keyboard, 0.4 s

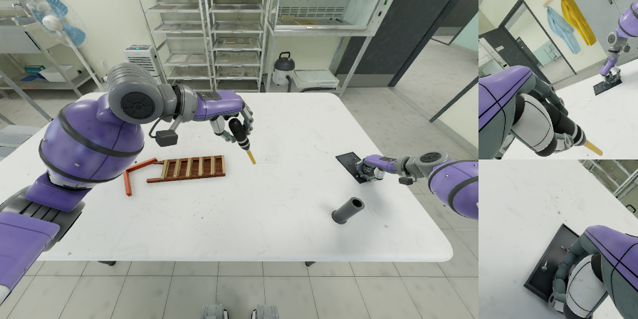R 506 550 374, -1 100 3, -36 -3 93, 0, tips 17 37 106, 19 51 107, 6 44 73, -10 40 65. L 2 258 303, 35 92 20, -80 40 -44, 22, tips 15 -24 124, 24 -62 125, 6 -61 126, -10 -43 56. Base. Head 0 50. Camera 1308, 0 77 64, 100 0 0

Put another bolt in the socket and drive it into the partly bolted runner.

R> r3 thumb 0 1 -1 index 0 -1 -1 middle 0 0 -2 ring 0 0 -2 L> x15
